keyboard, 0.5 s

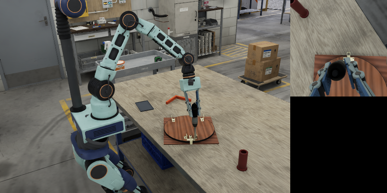R 218 694 1291, 11 94 -31, -97 4 -22, 30. Base. Camera 1635, -3 41 91, 100 6 0

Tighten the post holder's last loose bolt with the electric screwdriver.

> r7 x15
